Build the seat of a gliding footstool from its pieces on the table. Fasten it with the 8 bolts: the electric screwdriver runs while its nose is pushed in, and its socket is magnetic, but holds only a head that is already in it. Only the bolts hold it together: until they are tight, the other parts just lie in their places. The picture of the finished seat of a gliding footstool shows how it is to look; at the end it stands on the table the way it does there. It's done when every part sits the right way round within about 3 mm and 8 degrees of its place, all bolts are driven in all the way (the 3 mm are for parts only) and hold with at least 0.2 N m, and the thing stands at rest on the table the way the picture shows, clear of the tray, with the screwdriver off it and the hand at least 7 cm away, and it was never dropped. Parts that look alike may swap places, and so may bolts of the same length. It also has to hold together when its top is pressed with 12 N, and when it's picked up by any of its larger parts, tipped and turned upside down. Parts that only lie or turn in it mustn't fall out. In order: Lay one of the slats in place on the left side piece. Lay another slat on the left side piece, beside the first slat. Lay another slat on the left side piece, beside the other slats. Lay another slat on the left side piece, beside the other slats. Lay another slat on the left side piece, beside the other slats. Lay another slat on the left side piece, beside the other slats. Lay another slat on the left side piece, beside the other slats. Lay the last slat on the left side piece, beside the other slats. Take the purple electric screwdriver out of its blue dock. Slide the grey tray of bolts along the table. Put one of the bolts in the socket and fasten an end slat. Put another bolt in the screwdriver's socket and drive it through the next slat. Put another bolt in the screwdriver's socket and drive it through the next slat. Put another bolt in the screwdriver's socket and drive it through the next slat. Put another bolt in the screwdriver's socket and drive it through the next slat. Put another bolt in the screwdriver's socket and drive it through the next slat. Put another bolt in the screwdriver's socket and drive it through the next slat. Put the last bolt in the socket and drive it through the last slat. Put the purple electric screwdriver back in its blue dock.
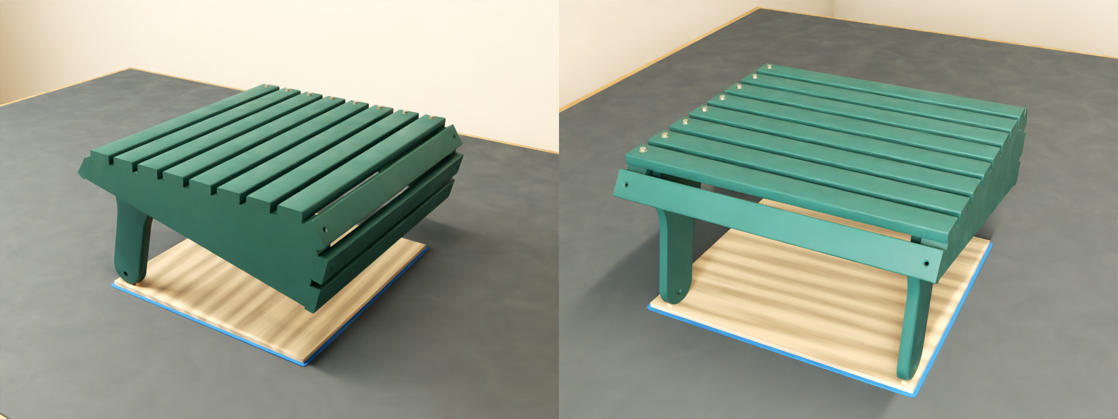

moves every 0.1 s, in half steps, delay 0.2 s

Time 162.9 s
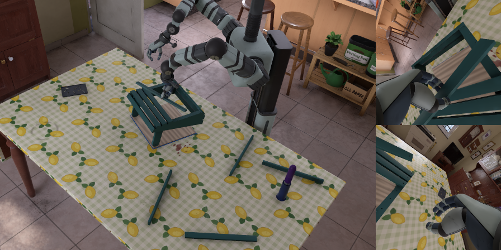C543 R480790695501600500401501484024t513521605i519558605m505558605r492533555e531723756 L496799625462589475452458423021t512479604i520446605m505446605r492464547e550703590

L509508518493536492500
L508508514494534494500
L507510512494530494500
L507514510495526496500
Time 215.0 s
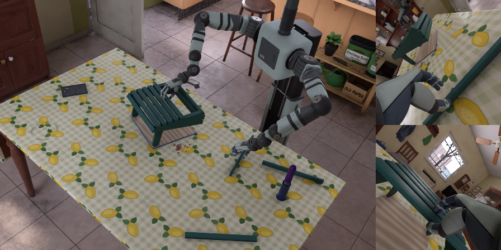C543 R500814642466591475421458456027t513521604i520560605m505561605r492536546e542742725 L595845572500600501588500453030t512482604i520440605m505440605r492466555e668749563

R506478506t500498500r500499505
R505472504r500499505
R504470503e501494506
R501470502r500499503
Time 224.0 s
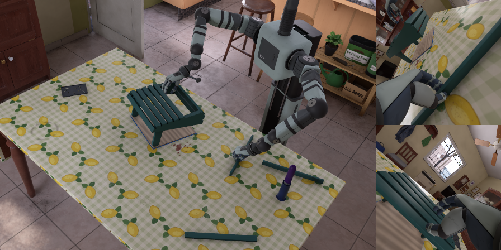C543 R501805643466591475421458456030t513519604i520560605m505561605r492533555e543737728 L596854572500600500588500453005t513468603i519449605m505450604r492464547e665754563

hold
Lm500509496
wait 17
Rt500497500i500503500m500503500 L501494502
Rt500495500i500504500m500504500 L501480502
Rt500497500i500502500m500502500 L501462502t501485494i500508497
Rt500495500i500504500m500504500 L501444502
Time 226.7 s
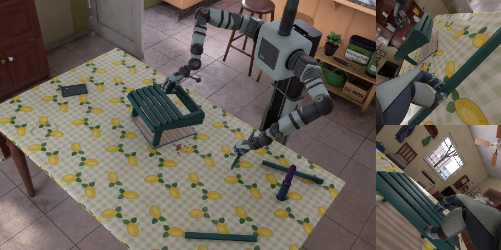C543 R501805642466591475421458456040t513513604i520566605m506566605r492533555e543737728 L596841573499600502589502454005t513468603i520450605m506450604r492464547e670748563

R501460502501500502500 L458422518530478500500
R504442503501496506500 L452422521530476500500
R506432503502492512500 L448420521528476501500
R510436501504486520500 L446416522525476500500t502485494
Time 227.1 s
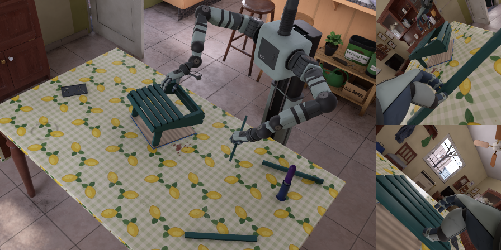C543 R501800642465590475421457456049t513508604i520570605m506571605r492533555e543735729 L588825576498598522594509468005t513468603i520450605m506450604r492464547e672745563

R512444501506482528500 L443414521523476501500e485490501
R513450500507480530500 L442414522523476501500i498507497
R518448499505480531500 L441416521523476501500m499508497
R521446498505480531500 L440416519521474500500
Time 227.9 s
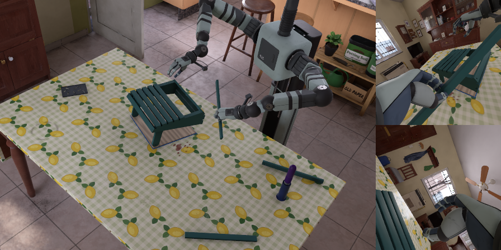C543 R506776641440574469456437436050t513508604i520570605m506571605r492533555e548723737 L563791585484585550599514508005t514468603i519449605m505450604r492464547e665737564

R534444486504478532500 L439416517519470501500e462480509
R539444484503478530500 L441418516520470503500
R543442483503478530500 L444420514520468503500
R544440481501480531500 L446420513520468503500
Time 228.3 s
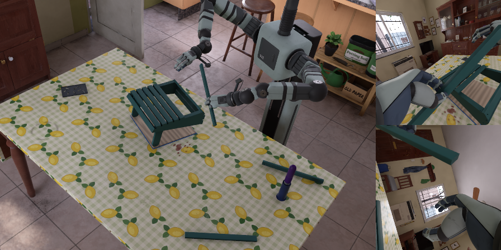C543 R512765638430561462478432430050t513508604i520570605m506571605r492533555e550719739 L551776589474578557596512527005t514468603i519449605m505450604r492464547e658732566

R545442478501480531500 L449426514520468503500
R546442475501478531500 L451430515519468506500
R547442473499478532500 L457438514518470504500
R545444469497480533500 L464444513516472505500
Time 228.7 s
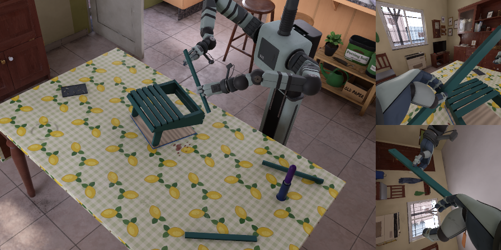C543 R521751633424543451508432428050t513508604i520570605m506571605r492533555e552714739 L537758592458568560585508552005t514468603i519449605m505450604r492464547e651727569

R541448462497480533500 L470450512514474504500
R535450456497480533500e495500466 L473456510512478505500t500485494
R525456453496482531500 L477460508511482503500
R510466451493484529500 L479464507505488502500
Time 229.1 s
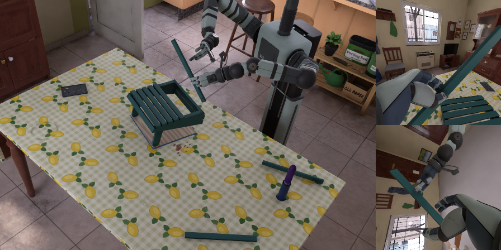C543 R529741626424527441531435431050t513508604i520570605m506571605r492533555e554711736 L530747594446560558575503566005t514468603i519449605m505450604r492464547e645722573

R499476451494486526500 L484470509503494501500
R484484454494490519500 L492484507
R477490458496494514500
R475496466
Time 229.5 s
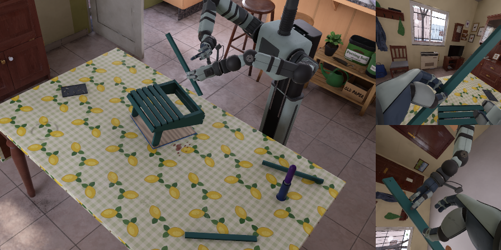C543 R531732614428508431554442438050t513508604i520570605m506571605r492533555e552712727 L524740595439557556568501573005t514468603i519449605m505450605r492464547e640718577

R479498477
R488498491
hold
hold
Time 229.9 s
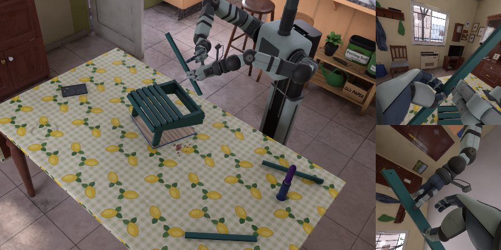C543 R526732607429504429557444440050t513508604i520570605m506571605r492533555e552715720 L524740595439557556568501573005t514468603i519449605m505450605r492464547e640718577

hold
hold
hold
hold
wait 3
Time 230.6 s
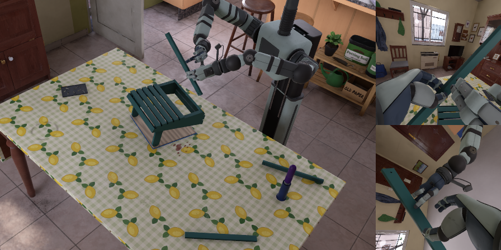C543 R526731607429504429557444440050t513508604i520570605m506571605r492533555e552715719 L524740595439557556568501573005t514468603i519449605m505450605r492464547e640718577

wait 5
R497500499498500496500
R486500494496498488500
R476500490496498484500 L501498502
R474498489493498483500
R477498487494498485500t500502500
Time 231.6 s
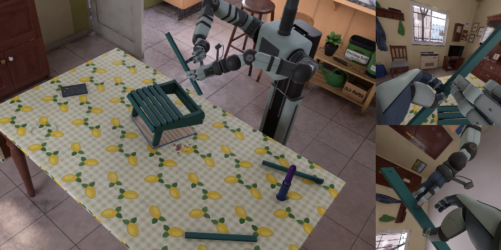C543 R523732606430507429554440441050t513508604i520570605m506571605r492533555e551716719 L525740595439557556568501573005t514468603i519449605m505450605r492464547e640718577

R482500487t500507500i500497500m500498500
R487500489t501512500i500495500m500495500r500500498
R491502491t501516498i499492499m500492499
R496500493t501516497i499491499m500491499r500500497
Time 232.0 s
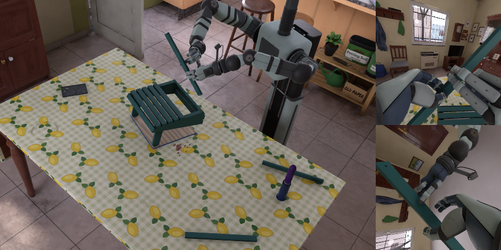C543 R519732603432510428550434444045t513512604i520569605m506570605r492533555e550719716 L524740595439557556568501573005t514468603i519449605m505450605r492464547e640718577

Rt499494500i500500501m500499500r500500502
Rt499488502i501503501m500502501r500500502
Rt500492502i501500500m500500501
Rt500502500
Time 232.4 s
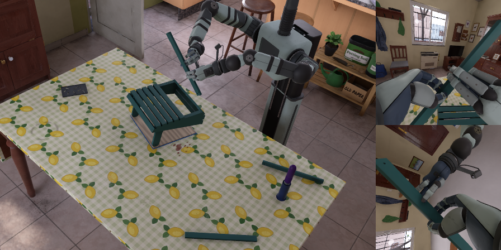C543 R517732601432510428550434444030t513521603i519563605m506563604r492533554e550720714 L524740595439557556568501573005t514468603i519449605m505450605r492464547e640718577

Rt501511498i499495499m500496499r500501499
Rt501515497i499494499m500495498r500500497
Rt501516496i499492499m499493498
Rr500500498
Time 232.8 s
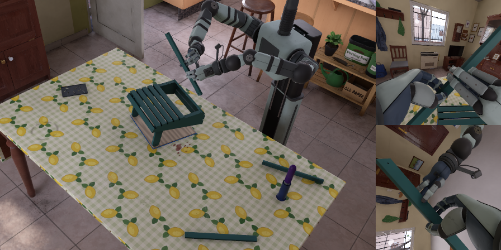C543 R517732601432510428550434444027t513521604i520560605m506561605r492534555e550720714 L524740595439557556568501573005t513468603i519449605m505450605r492464547e640718577

R502498504t501512497i500492499m500494499r500500498
Rm500494499r500500498
Rt501513496i499492498m500493498r500500498
Rt501514496i499491498r500500498
Rm500493498r500500498
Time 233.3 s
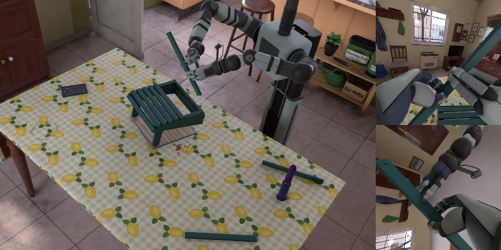C543 R517732601432510428550434444022t513524603i520558605m505559604r492534551e550720714 L524740595439557556568501573005t513468603i519449605m505450605r492464547e640718577

Rr500501498
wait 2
Rr500501499
Li500507498
hold
Rr499501499 Lt500492497i500503499m500504498
Lt500501500i499500500m500501500
Lm500499500
Li499499500
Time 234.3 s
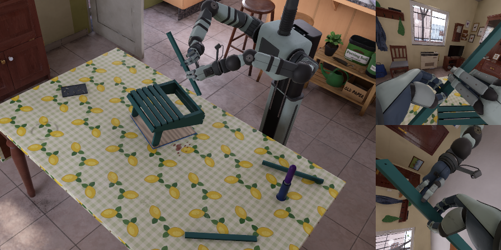C543 R517732601432510428550434444022t513524604i520558605m506559604r491536547e550720714 L524740595439557556568501573006t513468603i520449605m505450605r492464547e640718577

Lt500500499m500499500
Lt500501500i500499500m500499500
Lt500505500i500495500m500495500
Lt499511501i500491500m500491500r500501504
Rt502515496 Li501492500
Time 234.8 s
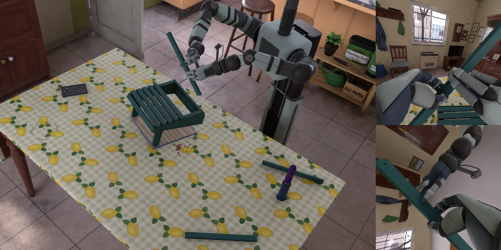C543 R517732601432510428550434444022t513524604i520558605m506559604r491536547e550720714 L524740595439556556568501573010t513470603i519447605m505448605r492464547e640718577

Lt499508501i501496500r500501505
Lr500501504
Lr500501504
L506496499
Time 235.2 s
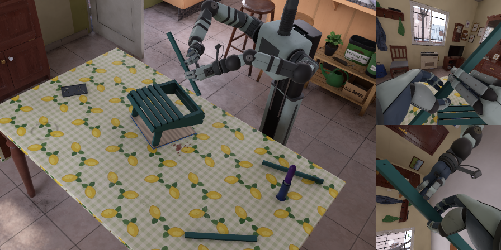C543 R517732601432510428550434443022t513524604i520558605m506558604r491536547e550720714 L524740595439556556568501573029t512481604i520439605m505439605r492466552e640718577

L512492493
L518484488
L521478484
L523476483e513502495
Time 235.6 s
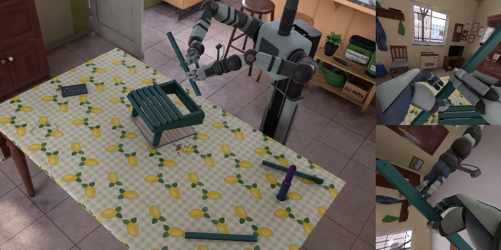C543 R517732601432510428550434444022t513524604i520558605m506558604r491536547e550720714 L526739594439557556568501573031t512482604i520439605m505439605r492466555e641718577

L524478480
L519484485
L509490495
hold
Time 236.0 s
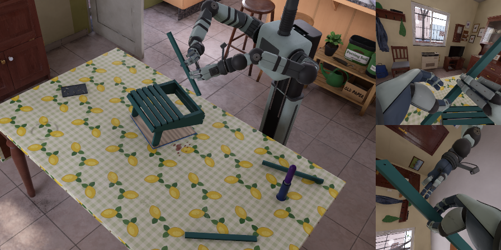C543 R517732601432510428550434443022t513524604i520558605m506558604r491536547e550720714 L530734589439556556568501573031t512482604i520439605m505439605r492466555e645717575

hold
hold
hold
hold
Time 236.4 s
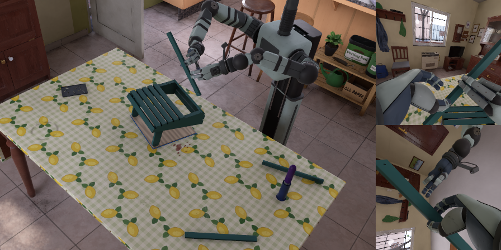C543 R517732601432510428550434444022t513524604i520558605m506558604r491536547e550720714 L530734589439557556568501573031t512482604i520439605m505439605r492466555e646717575

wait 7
Rm500494499
hold
hold
Rm499494498
hold
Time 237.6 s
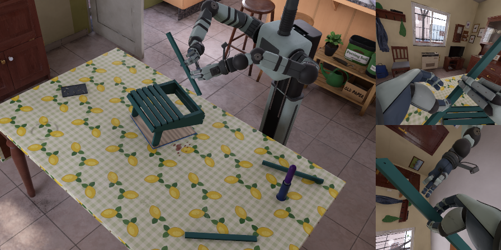C543 R517732601432510428550434444022t513524604i520558605m506559605r491536547e550720714 L530734589439557556568501573031t512482604i520439605m505439605r492466555e646717575

hold
hold
hold
hold
hold
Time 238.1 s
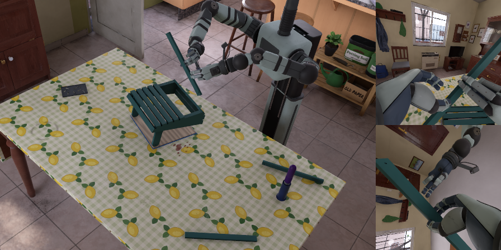C543 R517732601432510428550434444022t513524604i520558605m505558605r491536547e550720714 L530734589439557556568501573031t512482604i520439605m505439605r492466555e646717575

hold
hold
hold
hold
hold
Rt501515495
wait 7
R501504506503498501500 L510492497
R499514514506494503500 L520484487
R497522520512490505500 L533482480493502495500
R497522520517486507500 L537488480485504490500
R495522521523482508500 L540502485480508484500
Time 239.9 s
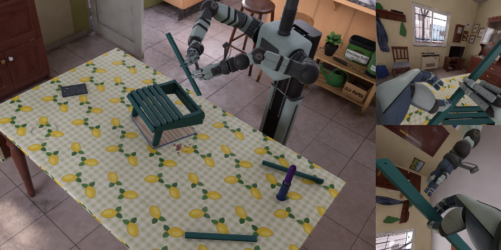C543 R517734602433511427551436443022t513524604i520558605m505558605r491536547e550720715 L532733587439556556568501573031t512482604i520439605m505439605r492466555e648717575

R493524524528480510500 L542522489475510479500
R491528525529478512500m500494498 L545540494472510477500
R492528527529478512500 L546556498472510477500
R493530529529478512500i498491498e497504506 L549570503472510477500
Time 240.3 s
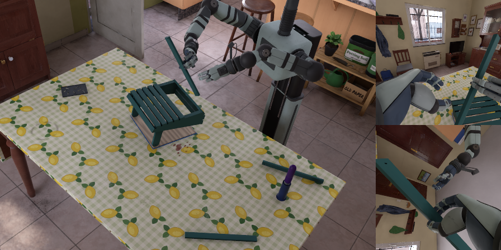C543 R516739606441519422562448441022t513524604i520558605m505558605r491536547e550718719 L540734583449570550572503570031t512482604i520439605m505439605r492466555e652713576

R494530531530478513500 L550580509472512477500
R494534531530478513500 L550586512472512477500e505510493
R494534531530478513500 L545590512472510477500
R495538528529478512500 L544594510472510477500
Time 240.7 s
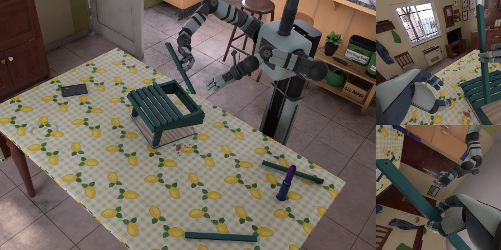C543 R514747611452532418575467443022t513524604i519558605m506558605r491536547e550718721 L550749583465586537577504563031t512482604i520439605m505439605r492466555e655713575

R493540529529478512500 L547594511472510477500
R494540531530478513500 L548588513474510478500
R496540530530478513500 L546580514475510479500
R496540531530478513500 L541568512478510480500
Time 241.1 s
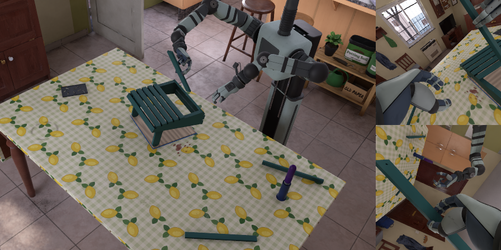C543 R513755617461545420586486451021t513524604i519558605m506558605r491536547e550719719 L560769584482596520583503556031t512482604i520439605m505439605r492466555e656714574

R496540531530478513500t500514496 L534558509480508484500e476508502
R496540531531480515500 L528548505484504488500
R496542530529480516500 L524540503492504493500
R499542528528478514500i500492498 L519526501495502496500
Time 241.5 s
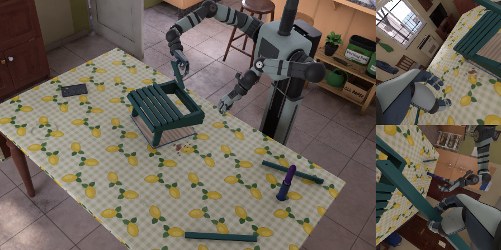C543 R512764624469559425593504464021t513524604i519558605m506558605r491536547e549722715 L569784586497600505586501550031t512482604i520439605m505439605r492466555e653715574

R500544530530480513500
R500544530531480515500 L504500503
R499544528531480515500
R501542527529480516500
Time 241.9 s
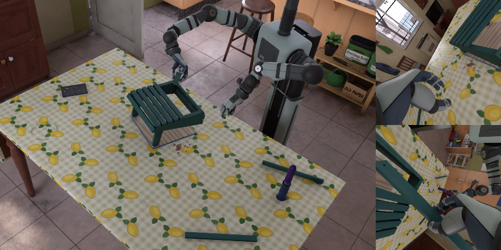C543 R511774630473570435596520482022t513524604i520558605m506558605r491536547e549724710 L573790585501600500587500549031t512482604i520439605m505439605r492466555e652716574

R502542524529480516500
R503542523531480515500
R504542520531480515500
R504540520531482515500t502515496
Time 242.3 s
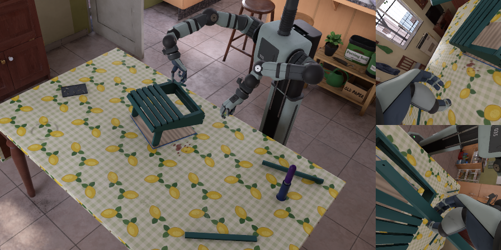C543 R510784635473580447594533502022t513524604i520558605m506558605r491536547e551727704 L572790586501600500587500549031t512482604i520439605m505439605r492466555e652716574

R504538520531482515500
R506538520531482515500
R506536515529482516500
R507534512528482514500
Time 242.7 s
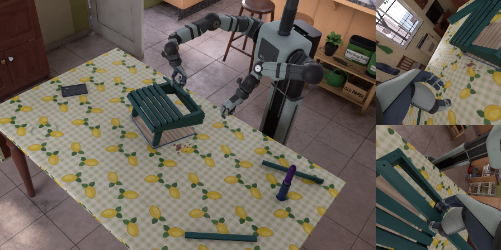C543 R510792639471587460590539520021t513524604i520558605m506558605r491536547e554729696 L573790586500600500587500549031t512482604i520439605m505439605r492466555e652716574

R506532511525484514500
R505538509519488510500
R505544509510494506500e507524480
R502544508504498503500
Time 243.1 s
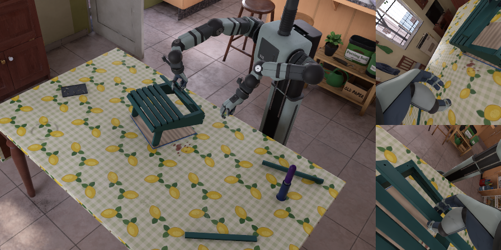C543 R510801642465591476580542542021t513524604i520558605m506558605r491536547e557733688 L573790585500600500587500549031t512482604i520439605m505439605r492466555e652716574

R503536505
R504522503
R502506504
R502500504
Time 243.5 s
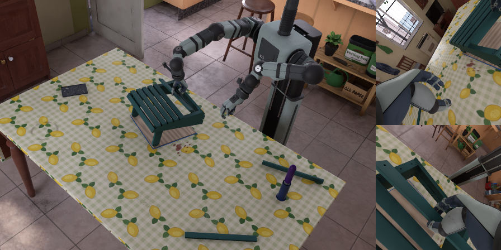C543 R510810643463591479578542547021t513524604i520558605m506558605r491536547e558737685 L573790585500600500587500549031t512482604i520439605m505439605r492466555e652716574

hold
hold
Ri499491497
hold
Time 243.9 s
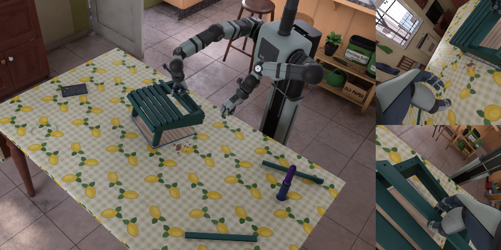C543 R510811643463591479578542547021t513524604i520558605m506558605r491536547e558738685 L573790585500600500587500549031t512482604i520439605m505439605r492466555e652716574

Rt501515495
hold
hold
hold
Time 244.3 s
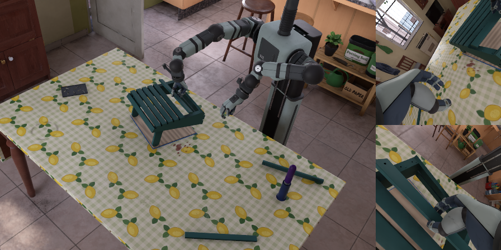C543 R510811643463591479578542546021t513524604i520558605m506558605r491536547e558738685 L573790585500600500587500549031t512482604i520439605m505439605r492466555e652716574

hold
hold
hold
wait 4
Rt502515495
